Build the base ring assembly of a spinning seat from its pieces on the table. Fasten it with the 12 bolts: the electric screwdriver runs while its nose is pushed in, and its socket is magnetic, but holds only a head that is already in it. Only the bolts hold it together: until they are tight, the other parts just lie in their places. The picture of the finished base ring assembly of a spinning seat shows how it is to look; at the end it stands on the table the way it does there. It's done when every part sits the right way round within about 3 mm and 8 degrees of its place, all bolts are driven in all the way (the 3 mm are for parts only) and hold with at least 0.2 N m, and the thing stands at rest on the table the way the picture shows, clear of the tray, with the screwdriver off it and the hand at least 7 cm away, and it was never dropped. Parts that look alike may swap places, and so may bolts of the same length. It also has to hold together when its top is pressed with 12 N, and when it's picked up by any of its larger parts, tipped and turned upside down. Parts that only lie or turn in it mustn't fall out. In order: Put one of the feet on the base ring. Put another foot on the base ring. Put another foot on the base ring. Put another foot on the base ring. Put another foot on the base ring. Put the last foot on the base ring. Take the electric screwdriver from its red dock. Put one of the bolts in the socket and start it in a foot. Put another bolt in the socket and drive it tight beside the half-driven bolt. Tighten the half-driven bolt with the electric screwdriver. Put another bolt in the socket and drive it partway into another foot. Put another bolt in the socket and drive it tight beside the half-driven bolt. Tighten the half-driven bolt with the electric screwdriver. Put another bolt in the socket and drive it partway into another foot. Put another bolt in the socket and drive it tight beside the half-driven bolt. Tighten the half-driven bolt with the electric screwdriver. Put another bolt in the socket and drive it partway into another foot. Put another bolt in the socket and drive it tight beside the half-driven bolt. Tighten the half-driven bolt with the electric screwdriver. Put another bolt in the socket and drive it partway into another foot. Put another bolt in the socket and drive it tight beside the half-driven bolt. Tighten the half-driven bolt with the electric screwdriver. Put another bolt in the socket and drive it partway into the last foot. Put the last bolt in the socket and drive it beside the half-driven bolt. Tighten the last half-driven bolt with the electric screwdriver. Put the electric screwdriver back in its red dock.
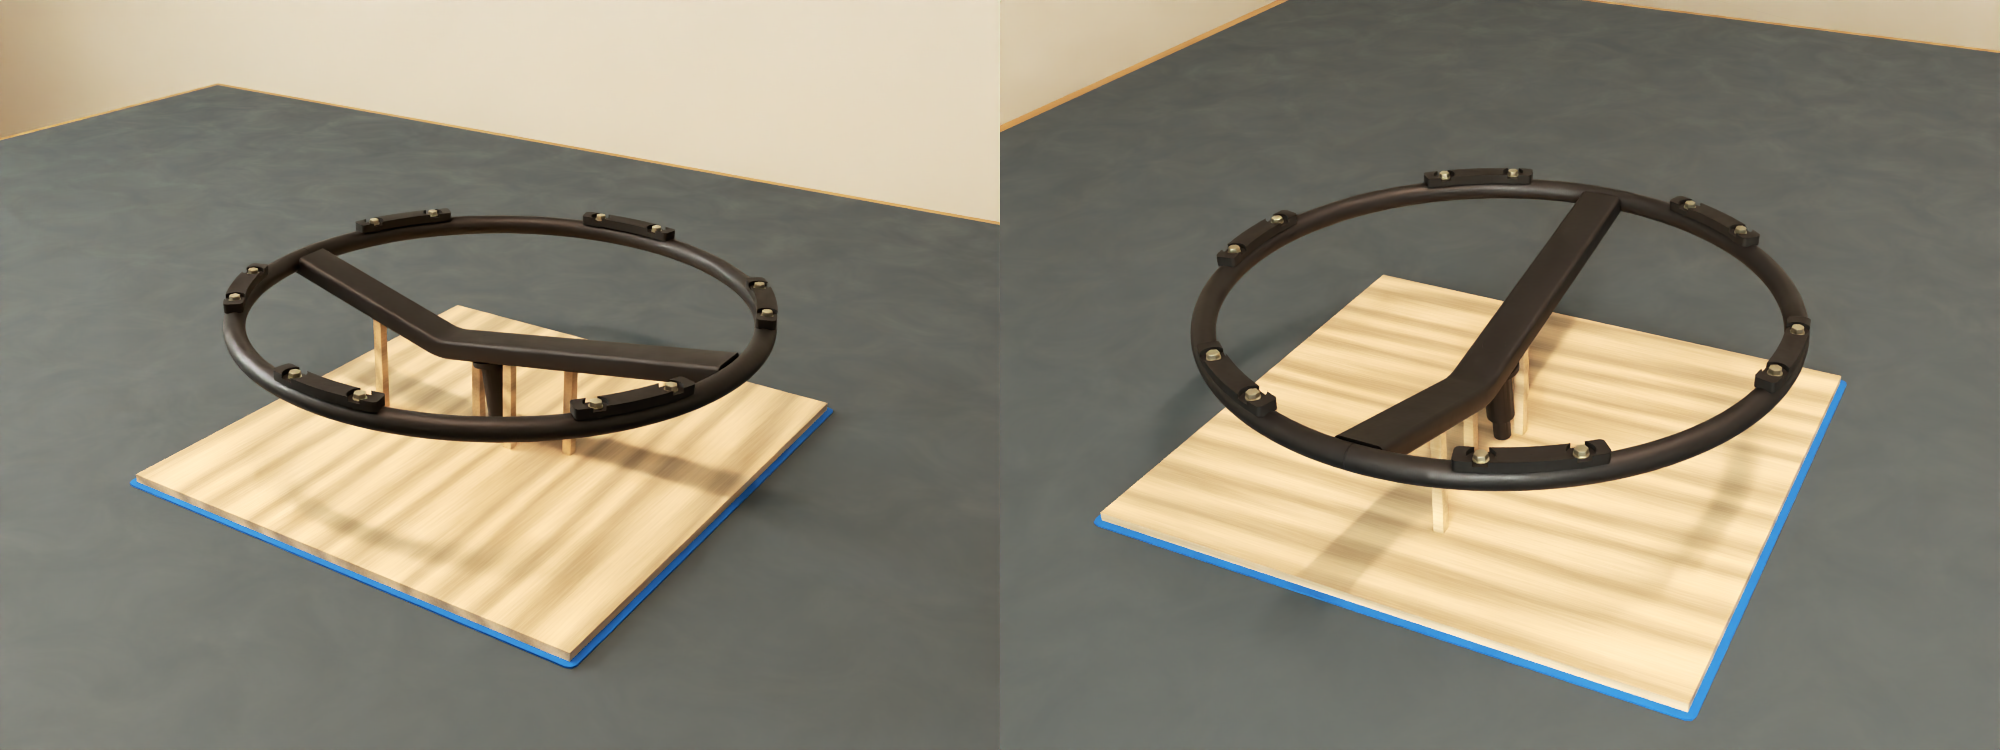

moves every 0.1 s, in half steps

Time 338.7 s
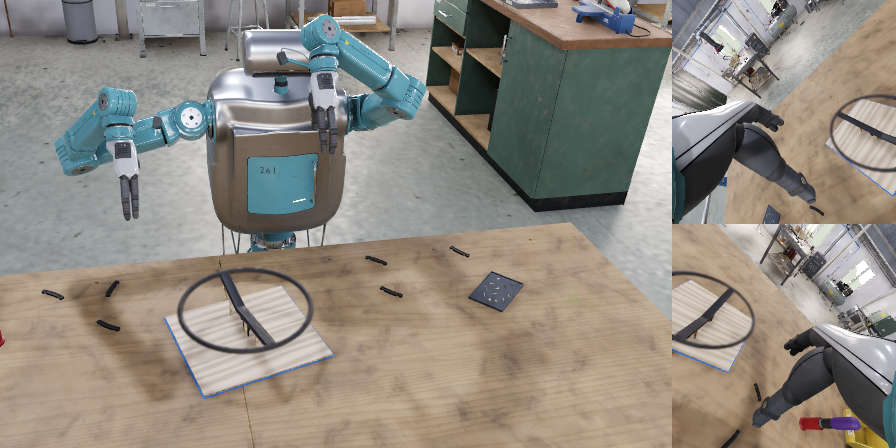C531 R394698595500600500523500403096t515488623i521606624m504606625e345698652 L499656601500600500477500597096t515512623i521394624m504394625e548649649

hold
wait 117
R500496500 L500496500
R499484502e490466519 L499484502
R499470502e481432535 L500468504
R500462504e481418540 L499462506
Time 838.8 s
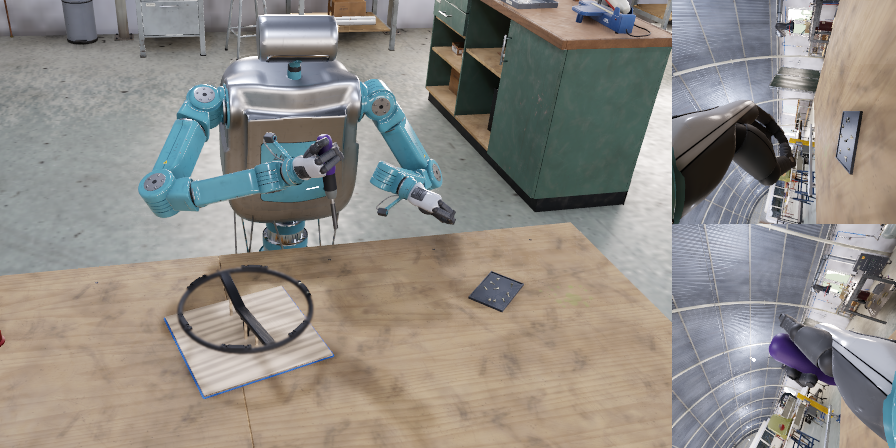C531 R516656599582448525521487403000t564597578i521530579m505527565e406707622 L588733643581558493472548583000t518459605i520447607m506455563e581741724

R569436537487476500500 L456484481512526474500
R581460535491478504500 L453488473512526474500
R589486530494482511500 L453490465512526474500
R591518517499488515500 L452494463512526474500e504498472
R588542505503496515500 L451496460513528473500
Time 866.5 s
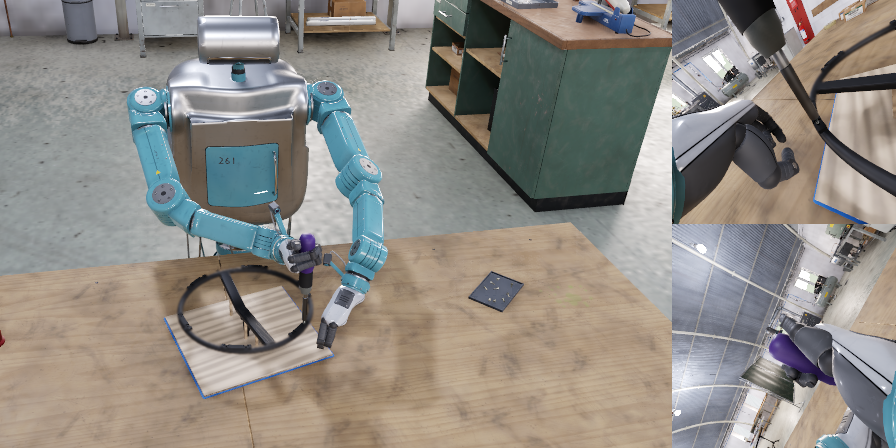C531 R507695548589461474473503404000t564597578i521530579m505527565e410710617 L506754543478597490531517594004t518467607i518439608m507457574e525701640

R500502500
hold
R500502500
R500498500
hold
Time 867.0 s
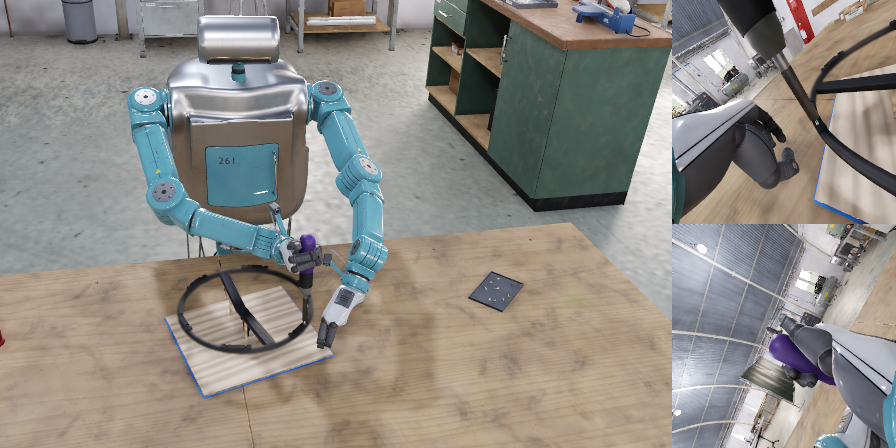C531 R507695548589462474473503404000t564597578i521530579m505527565e410710616 L506754543478597490531517594004t518467607i518439608m507457574e525701640

hold
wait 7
R502496501
R502494501
R500492500
hold
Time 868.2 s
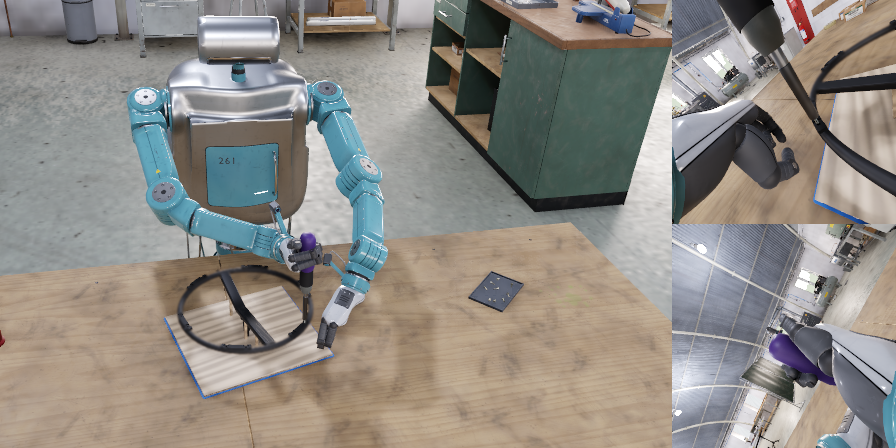C531 R507695548588461474473503404000t564597578i521530579m505527565e410710616 L506754543478597490531517594004t518467607i518439608m507457574e525701640

hold
R500500500
hold
hold
hold
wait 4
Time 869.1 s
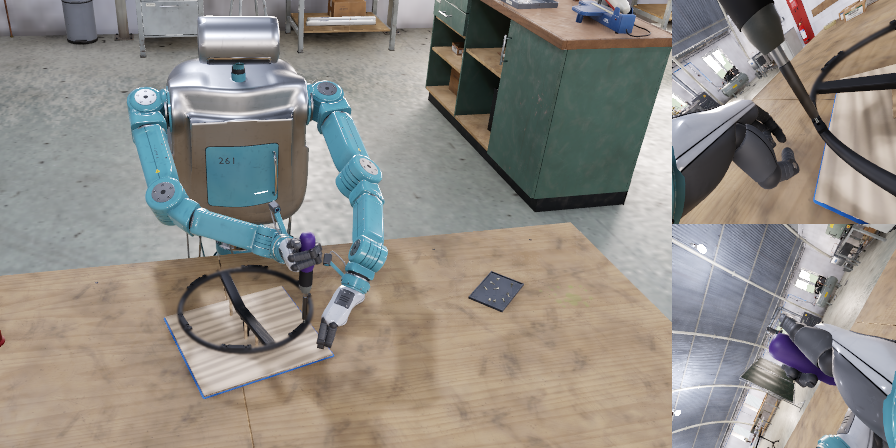C531 R507695548588461474473503404000t564597578i521530579m505527565e410710616 L506754543478597490531517594004t518467607i518439608m507457574e525701640

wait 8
R502500501
R502502501
hold
R501502498
R501504498
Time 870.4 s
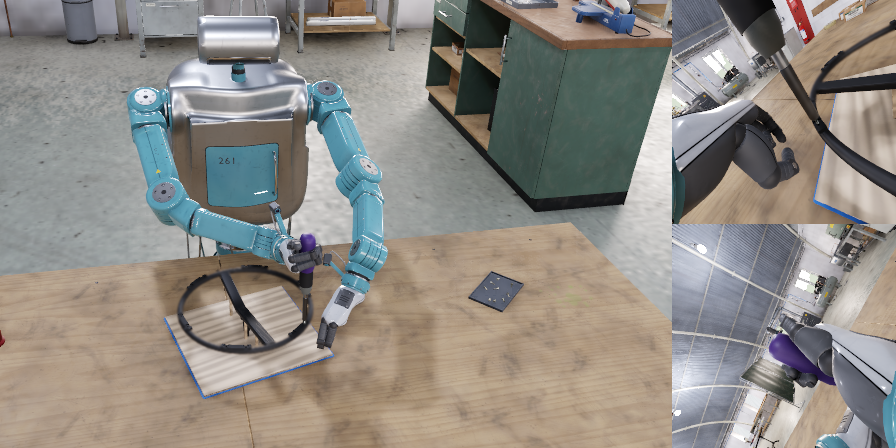C531 R507695548588461474473503404000t564597578i521530579m505527565e410710616 L506754543478597490531517594004t518467607i518439608m507457574e525701640

R502504501e500492496
hold
R500498500e501506503
hold
R500498500
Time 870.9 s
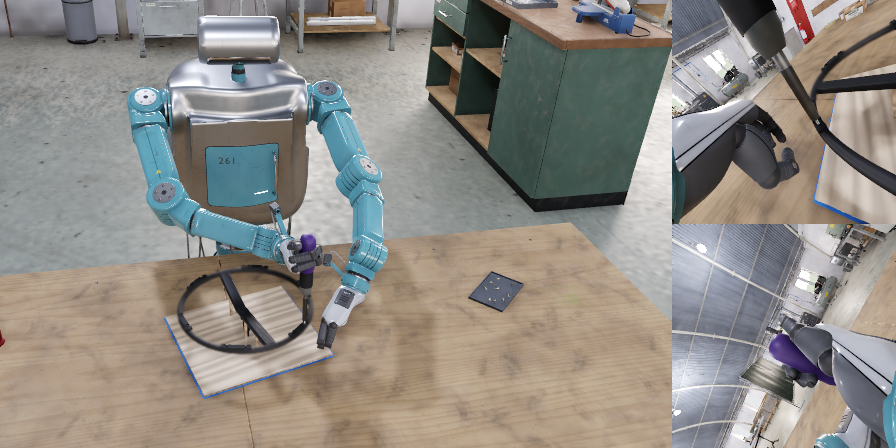C531 R507695548589462474473503404000t564597578i521530579m505527565e410710617 L506754543478597490531517594004t518467607i518439608m507457574e525701640

hold
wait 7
R500496500
R500492500
hold
hold
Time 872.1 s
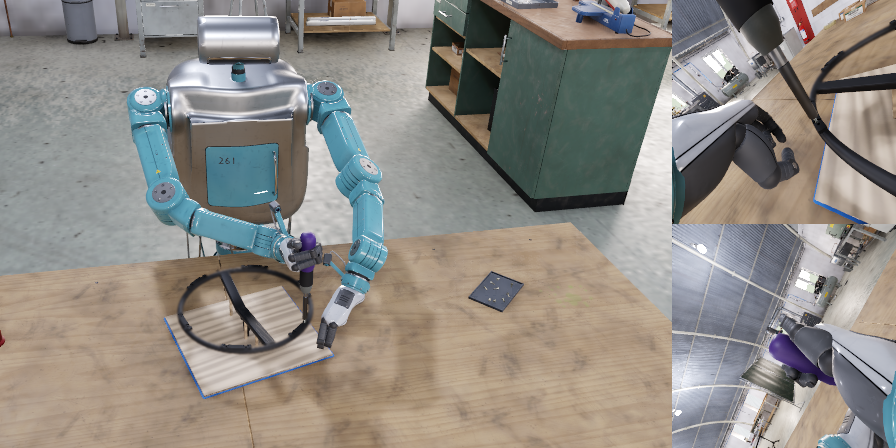C531 R507694548588461474473503404000t564597578i521530579m505527565e410710616 L506754543478597490531517594004t518467607i518439608m507457574e525701640

hold
hold
hold
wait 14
R500500500
R500502500
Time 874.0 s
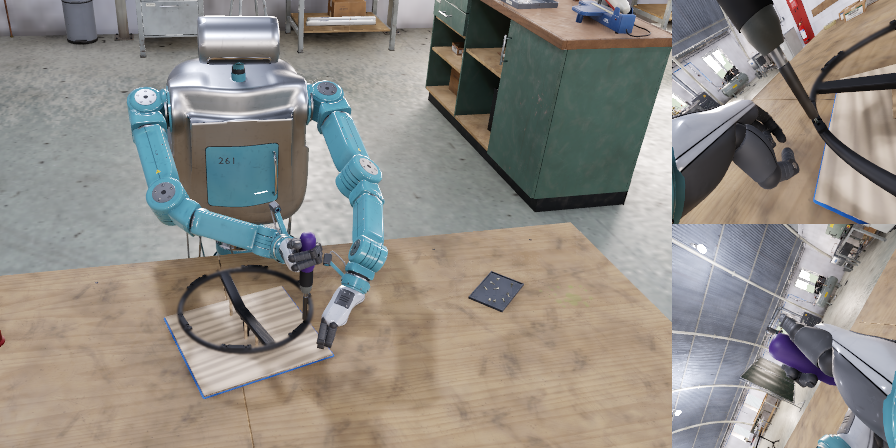C531 R507695548588461474473503404000t564597578i521530579m505527565e410710616 L506754543478597490531517594004t518467607i518439608m507457574e525701640

hold
R500502500
R500502500
R500502500
R502502501e500494496
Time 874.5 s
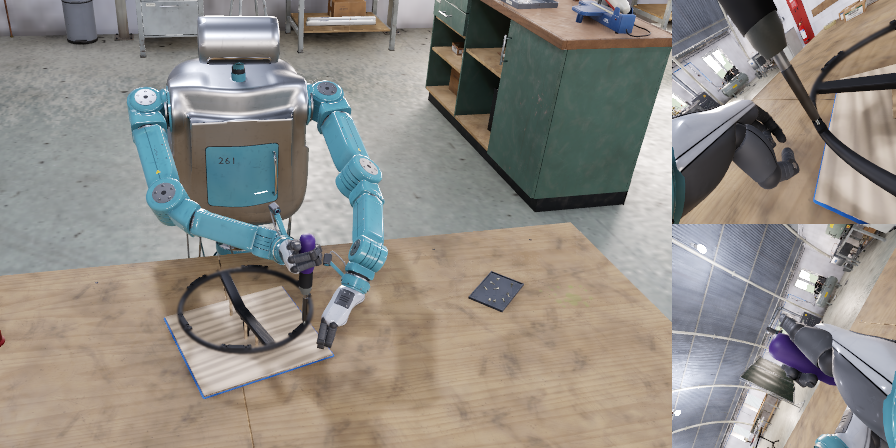C531 R507696548588461474473503404000t564597578i521530579m505527565e410711617 L506754543478597490531517594004t518467607i518439608m507457574e525701640

R502502501
R500502500e498490495
R500502500
hold
R501502498
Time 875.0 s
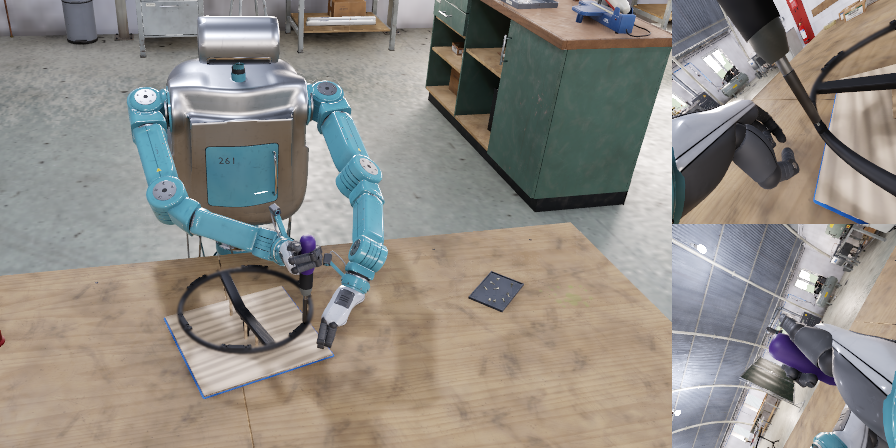C531 R507696548588461474473503404000t564597578i521530579m505527565e410709616 L506754543478597490531517594004t518467607i518439608m507457574e525701640

R501504498
hold
R500502500
R500498500
hold
hold
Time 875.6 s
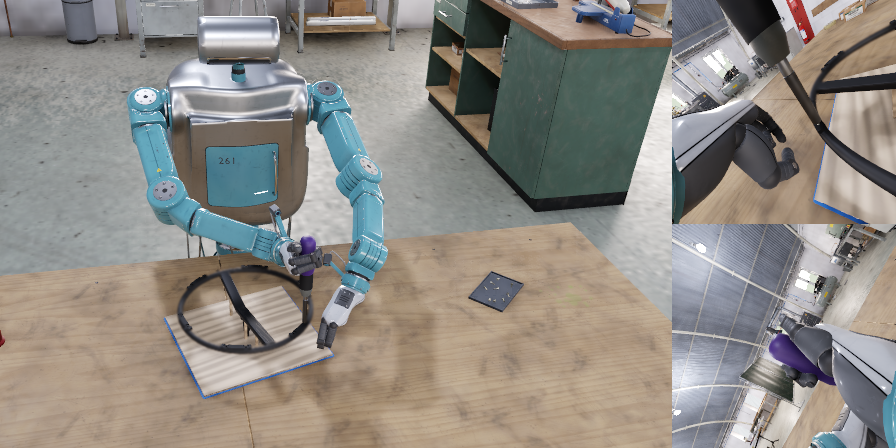C531 R507697548589461474473503404000t564597578i521530579m505527565e410709616 L506754543478597490531517594004t518467607i518439608m507457574e525701640

hold
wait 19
R503496499
R501496498e500490496
R499496497
hold
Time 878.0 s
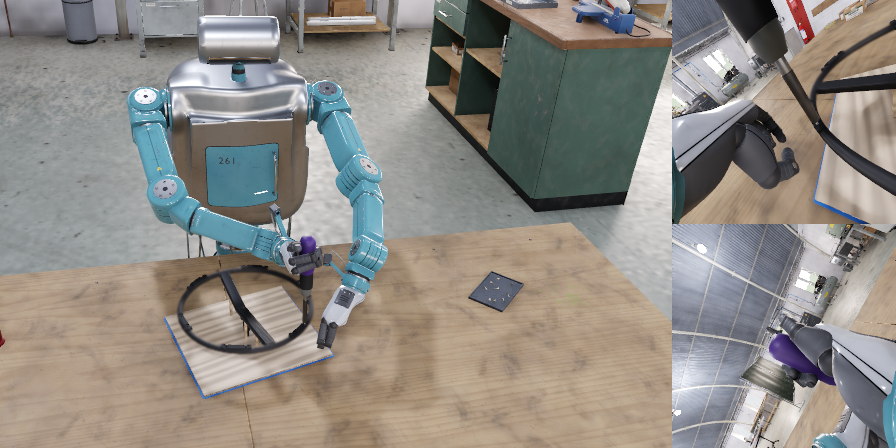C531 R507696548589461474473503404000t564597578i521530579m505527565e410708615 L506754543478597490531517594004t518467607i518439608m507457574e525701640

R500500500
R502502501
hold
R500500500
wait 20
R502496501
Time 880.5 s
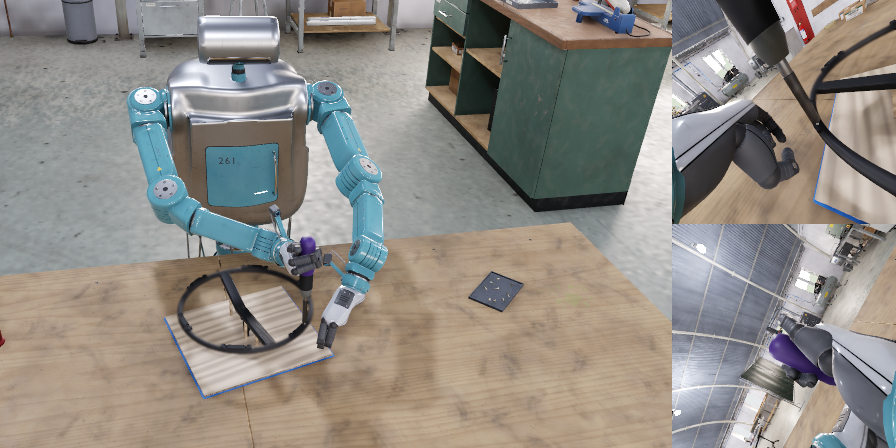C531 R507697548589461474473503404000t564597578i521530579m505527565e410708616 L506754543478597490531517594004t518467607i518439608m507457574e525701640

hold
hold
hold
R497500501
hold
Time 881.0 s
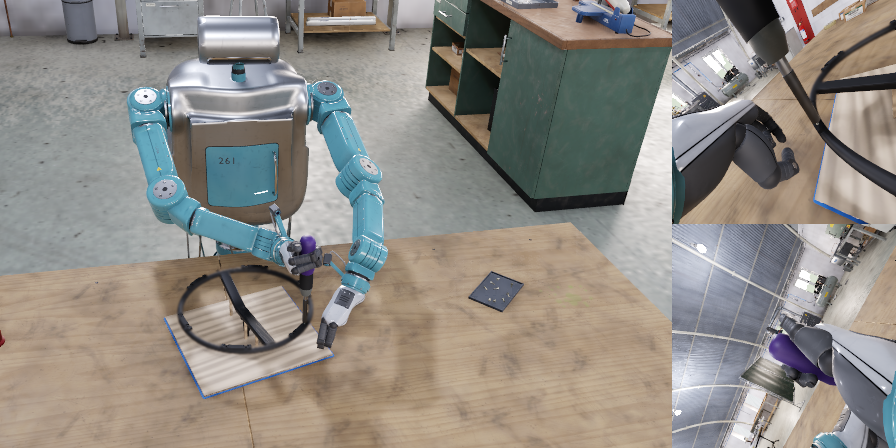C531 R507696548589461474473503404000t564597578i521530579m505527565e410708616 L506754543478597490531517594004t518467607i518439608m507457574e525701640

R500502500
hold
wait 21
R502500501
hold
R501500503
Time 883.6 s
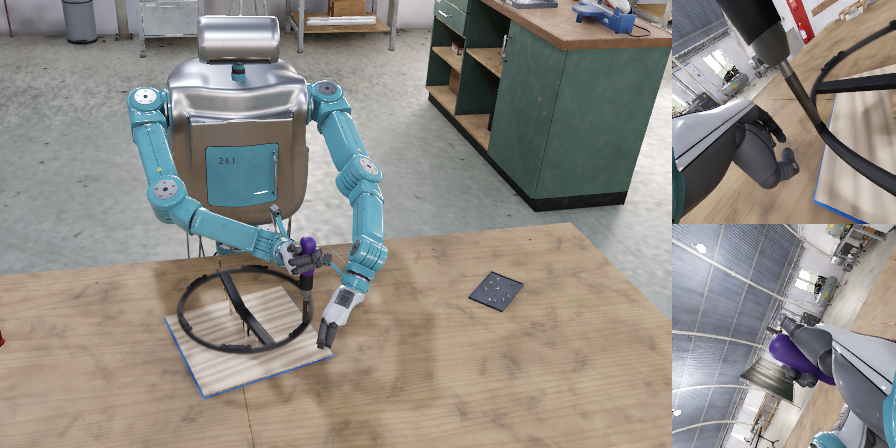C531 R507697548589462474473503404000t564597578i521530579m505527565e410708616 L506754543478597490531517594004t518467607i518439608m507457574e525701640

R501500503
hold
hold
R501500498
R499500497
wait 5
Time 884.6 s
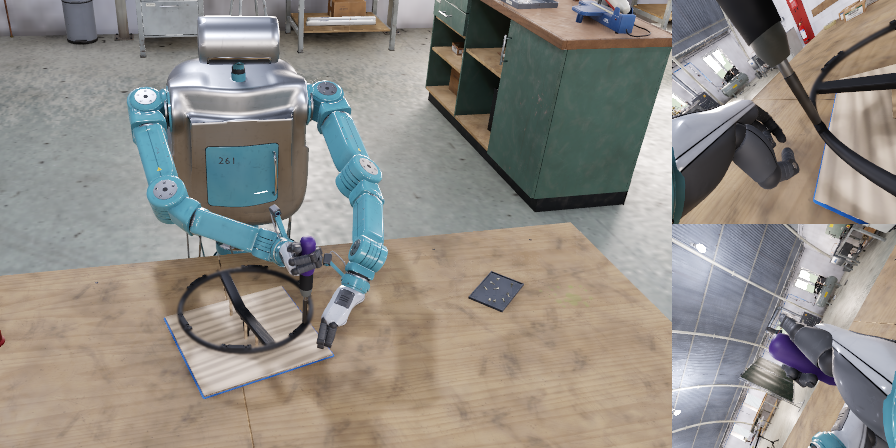C531 R507697548589462474473503404000t564597578i521530579m505527565e410708616 L506754543478597490531517594004t518467607i518439608m507457574e525701640

hold
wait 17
R500496500
R498494499
hold
R498498499
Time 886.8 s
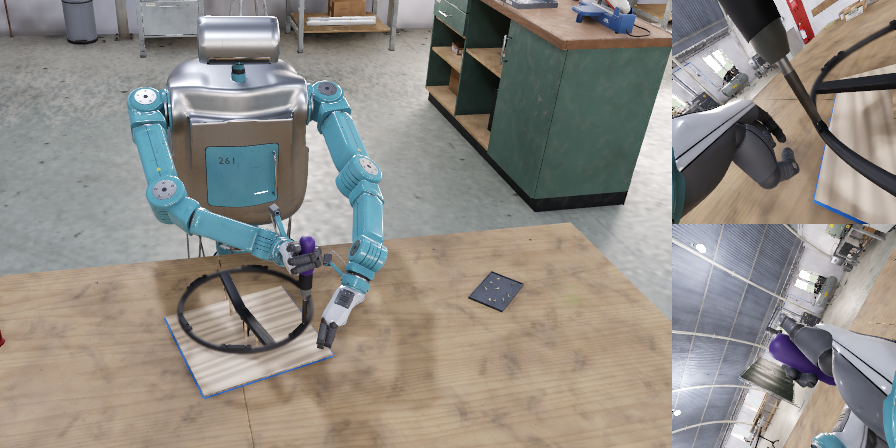C531 R507696548589461474473503404000t564597578i521530579m505527565e410708615 L506754543478597490531517594004t518467607i518439608m507457574e525701640

R500500500
R501502498
R500502500
hold
R500502500
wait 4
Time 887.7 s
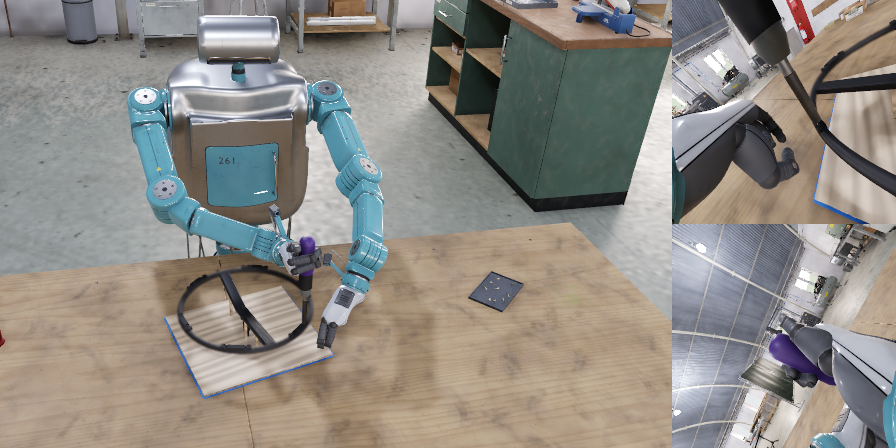C531 R507697548589462474473503404000t564597578i521530579m505527565e410708616 L506754543478597490531517594004t518467607i518439608m507457574e525701640

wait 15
R502500501
R504500502
hold
R503498504
hold
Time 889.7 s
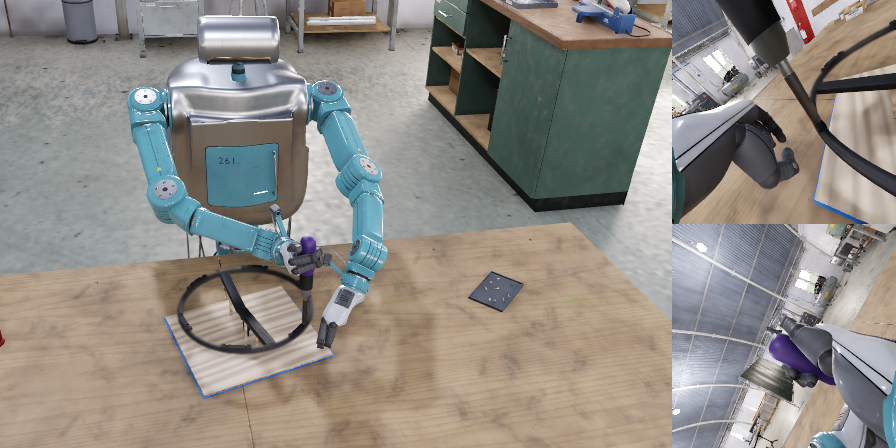C531 R507697548589462474473503404000t565596578i521530579m505527565e410709616 L506754543478597490531517594004t518467607i518439608m507457574e525701640

R501498503
hold
R500498500
R501500498
R501500498e502490496
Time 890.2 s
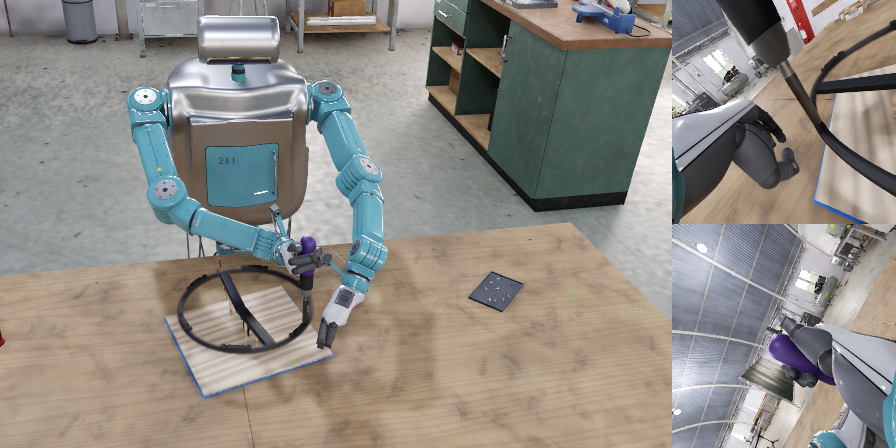C531 R507697548589462474473503404000t565596578i521530578m505527565e410709616 L506754543478597490531517594004t518467607i518439608m507457574e525701640

hold
hold
hold
hold
hold
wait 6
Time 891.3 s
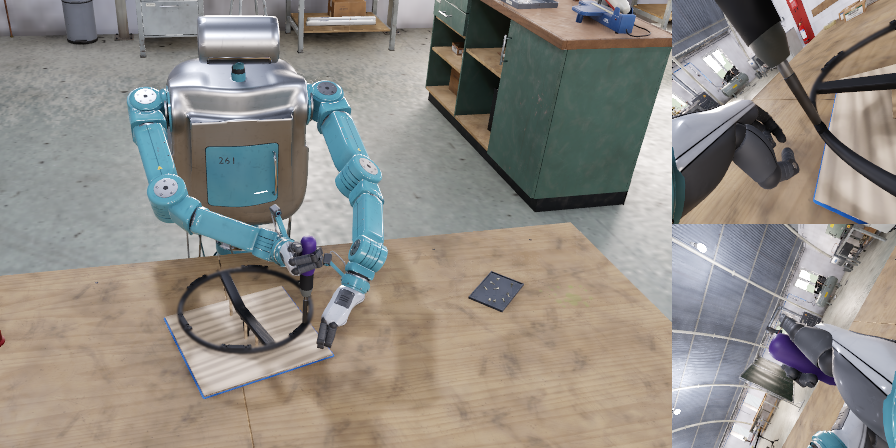C531 R507697548589462474473503404000t565596578i521530579m505527565e410707615 L506754543478597490531517594004t518467607i518439608m507457574e525701640

hold
hold
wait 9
R498500499
hold
R500504500499500497500
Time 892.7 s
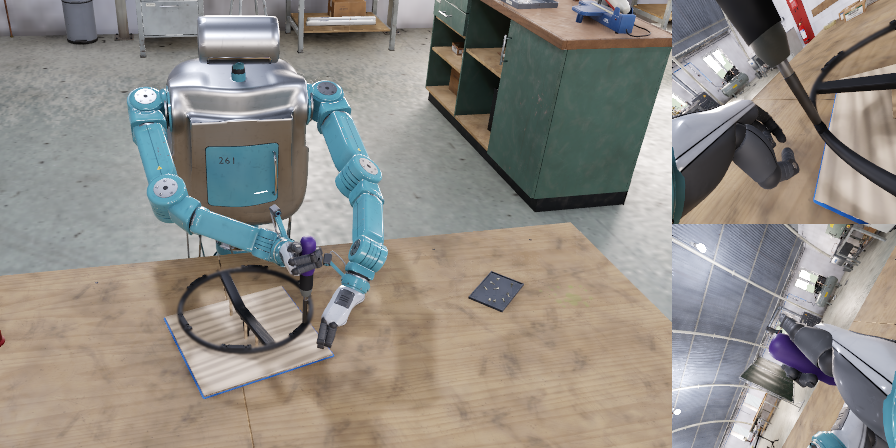C531 R507697548589462474473503404000t565596578i521530579m505527565e410708615 L506754543478597490531517594004t518467607i518439608m507457574e525701640

R500506500
R500508500
R500508500
R500508500
hold
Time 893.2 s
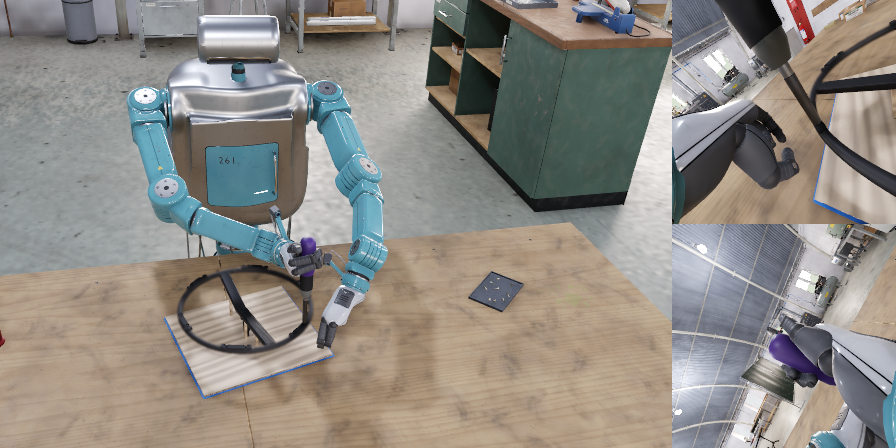C531 R507697548589461474473503404000t565596578i521530579m505527565e411708616 L506754543478597490531517594004t518467607i518439608m507457574e525701640

R498508499
R497508501
hold
R500508500
hold
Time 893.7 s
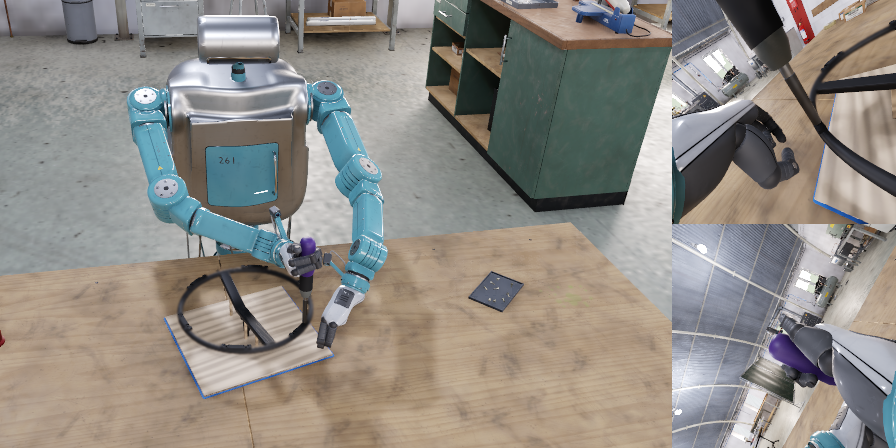C531 R507698548589461474473503404000t565596578i521530579m505527565e411708616 L506754543478597490531517594004t518467607i518439608m507457574e525701640

hold
hold
hold
hold
hold
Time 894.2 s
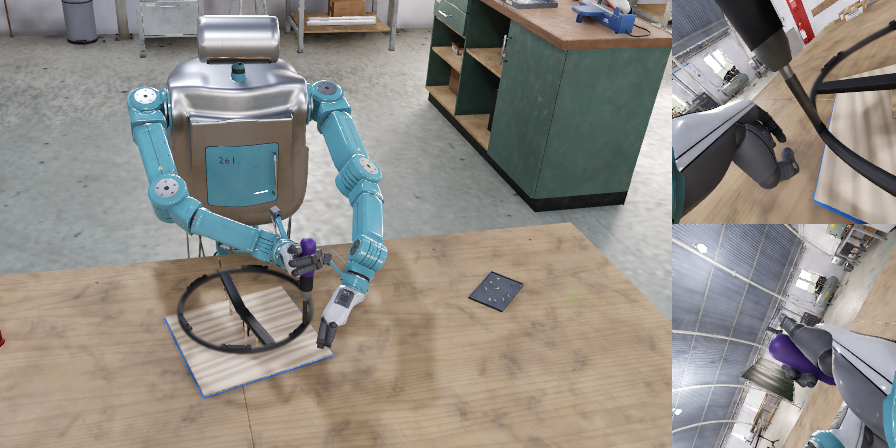C531 R507698548589462474473503404000t565596578i521530579m505527565e411708616 L506754543478597490531517594004t518467607i518439608m507457574e525701640

hold
hold
hold
R498504499
R498502499
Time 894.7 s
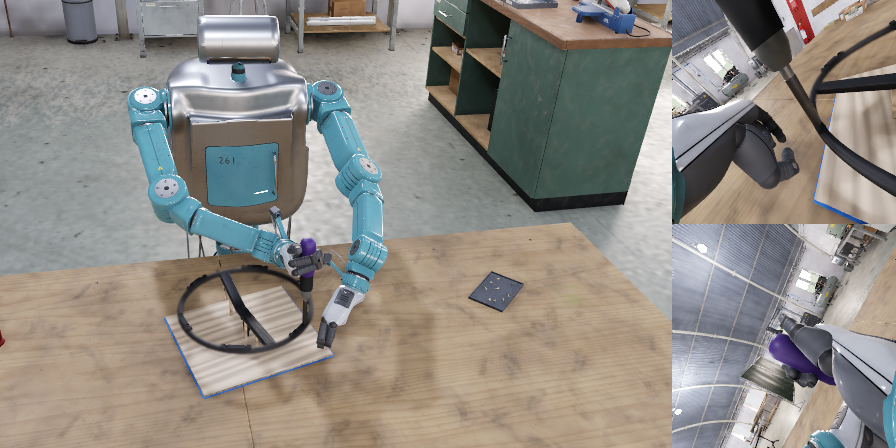C531 R507698548589461474473503404000t565596578i521530579m505527565e411708616 L506754543478597490531517594004t518467607i518439608m507457574e525701640

R498498499
R498496499
R500496500500500500500
R500494500
R500490500
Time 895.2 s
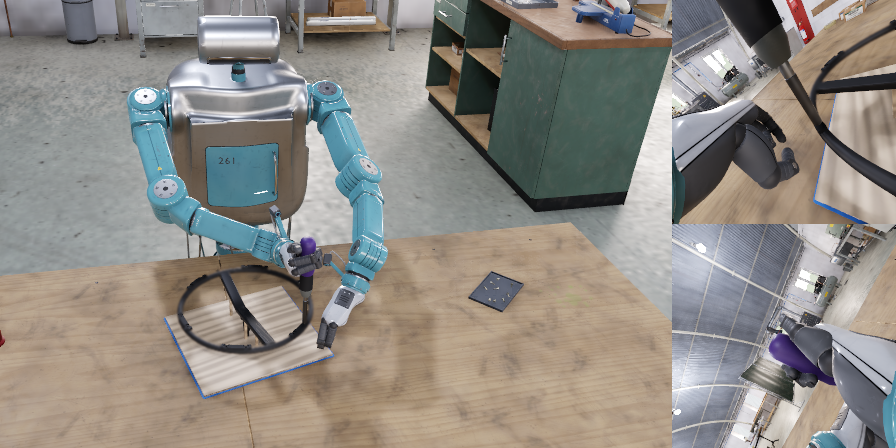C531 R507697548589462474473503404000t564597578i521530578m505527565e410708615 L506754543478597490531517594004t518467607i518439608m507457574e525701640

R500484500
R500482500
R500488500501500503500
R500490500
R500488500
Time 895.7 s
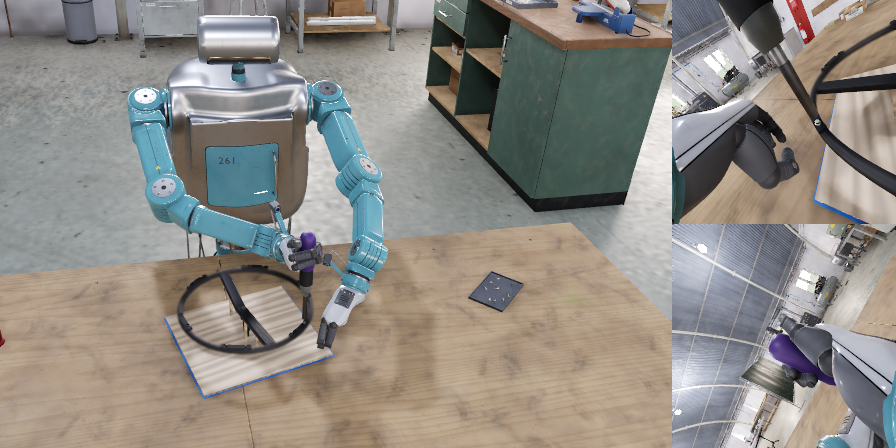C531 R507694548589462474473503404000t564597578i521530578m505527565e409707615 L506754543478597490531517594004t518467607i518439608m507457574e525701640

R500486500
R500488500
R500490500
hold
R500496500
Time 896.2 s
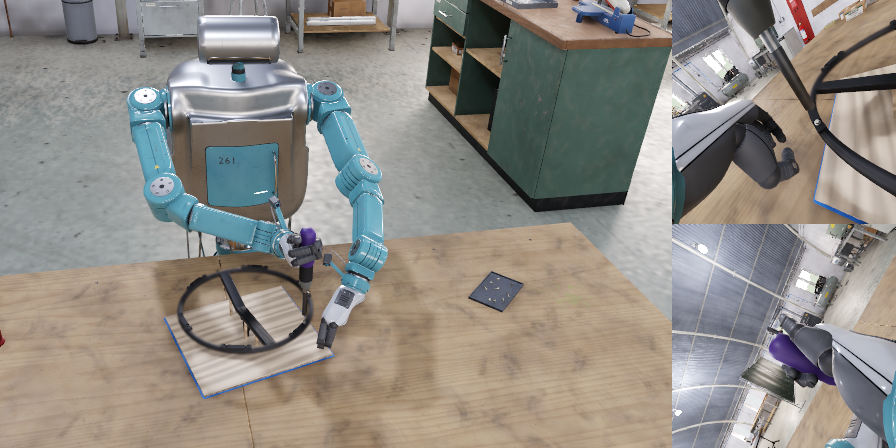C531 R507691548589462474473503404000t564597578i521530578m505527565e409706614 L506754543478597490531517594004t518467607i518439608m507457574e525701640

hold
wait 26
R500498500
R500490500
R500482500e497488494
R500472500
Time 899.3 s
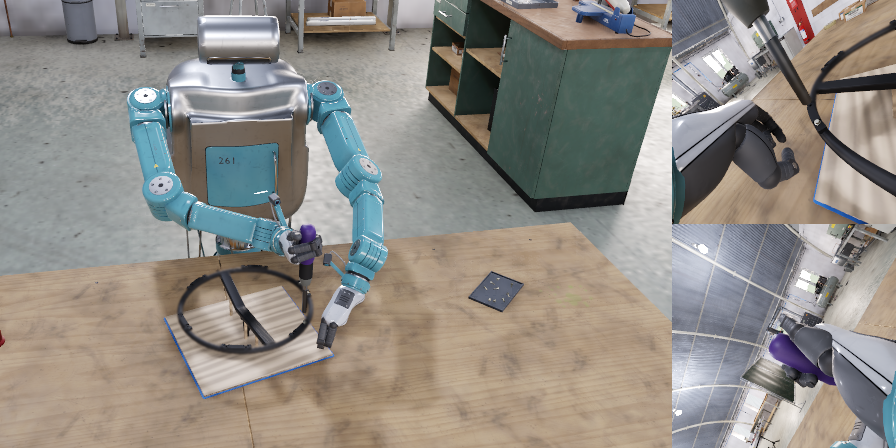C531 R507689548589462474473503404000t564597578i521530578m505527565e408705614 L506754543478597490531517594004t518467607i518439608m507457574e525701640

R502466501
R502468501
R500472500
R500482500
hold
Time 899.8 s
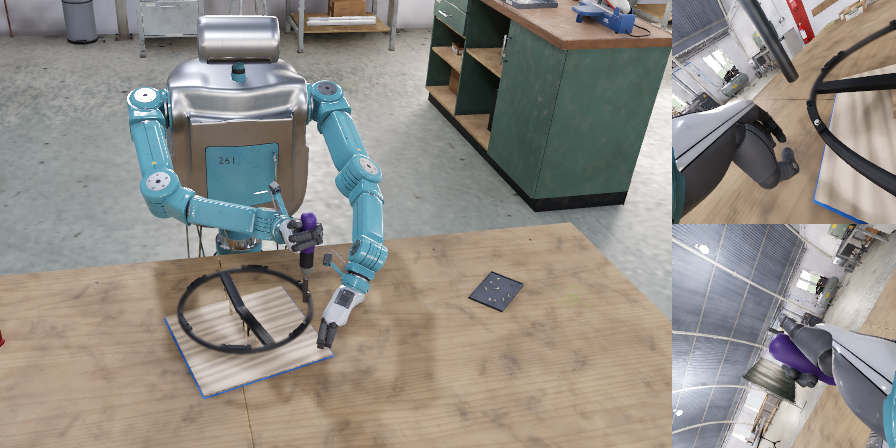C531 R507683548589462474473503404000t564597578i521530578m505527565e408702612 L506754543478597490531517594004t518467607i518439608m507457574e525701640

hold
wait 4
B500507500
B500521500
B499536500
B499547500
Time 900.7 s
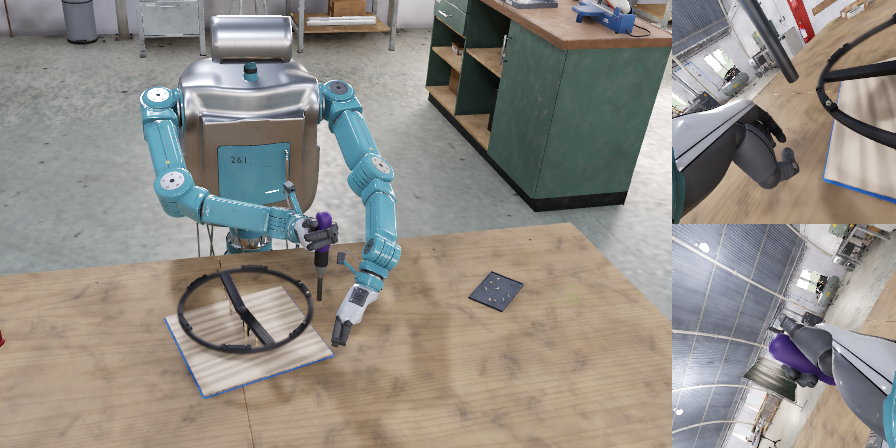C531 R518683551589462474473503404000t564597578i521530578m505527565e416702614 L516754545478597490531517594004t518467607i518439608m507457574e533701642

B499554500
B499555500
B499551500
B499543500
B499530500
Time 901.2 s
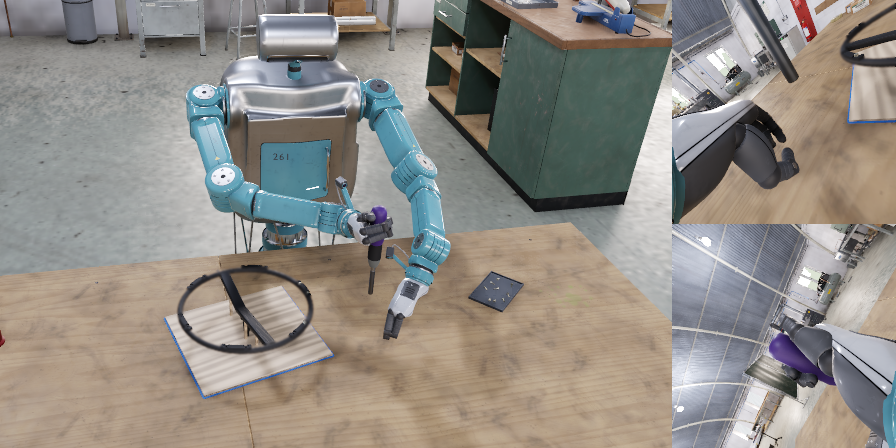C531 R545683558589462474473503404000t564597578i521530578m505527565e444702622 L544754553478597490531517594004t518467607i518439608m507457574e560701649

B500515500
hold
hold
hold
hold
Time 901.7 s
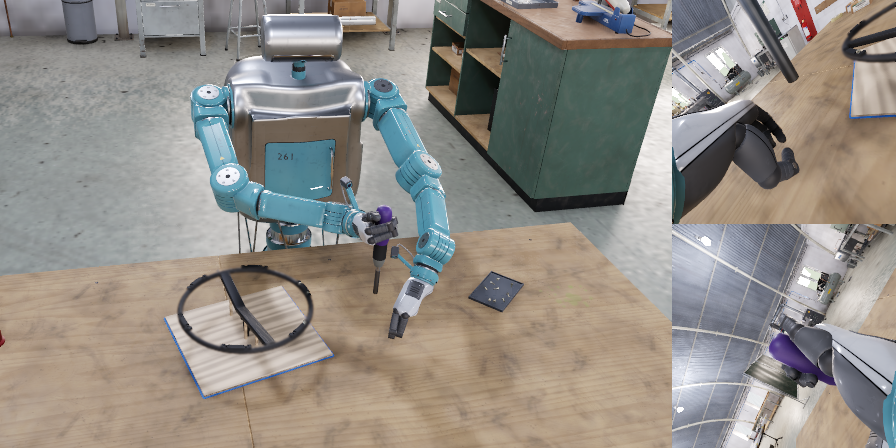C531 R546683558589462474473503404000t564597578i521530578m505527565e447702622 L545754553478597490531517594004t518467607i518439608m507457574e564701650

hold
hold
hold
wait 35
L508500507500496500500
L518500517501492498500
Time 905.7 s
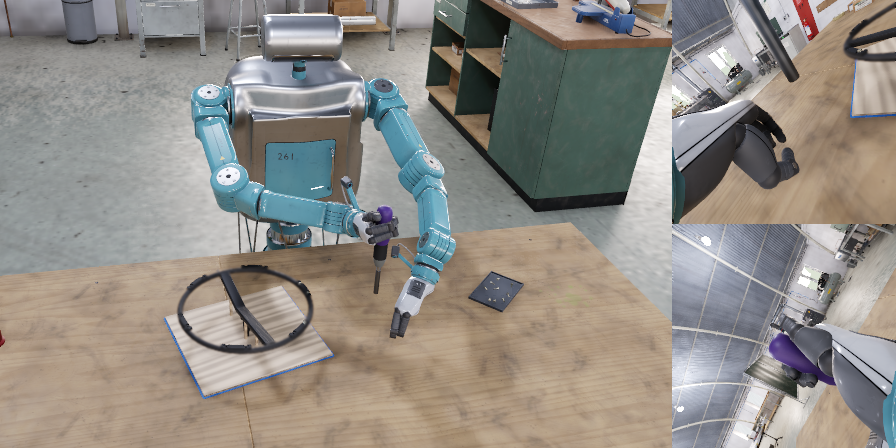C531 R546683558589462474473503404000t564597578i521530578m505527565e447702623 L546754554478597489529517594004t518467607i518439608m507457574e566702651

L541502534502484496500
L556504548504476497500
L569508562503468499500
L576510570504464497500
L578508574504462497500
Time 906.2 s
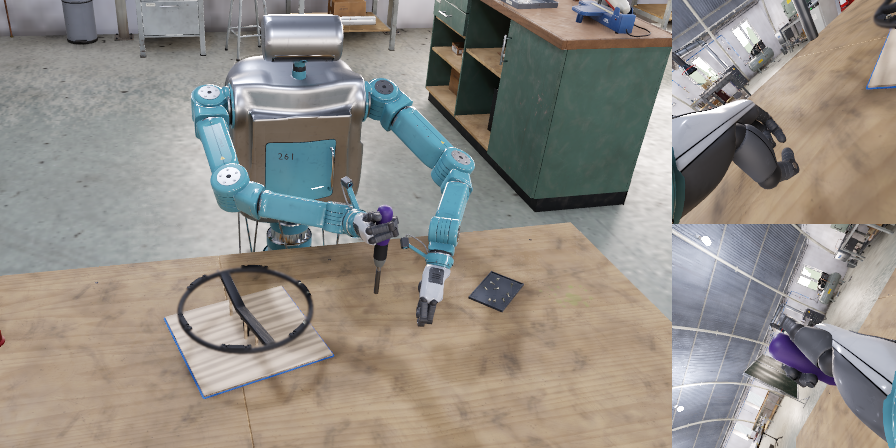C531 R546683558589462474473503404000t564597578i521530578m505527565e447702622 L563756569485598487504514599004t518467607i518439608m507457574e589705666

L578506574505462498500
L581506573505462498500
L582504572505462496500
L580504571505462496500e544488562
L580502571506462497500
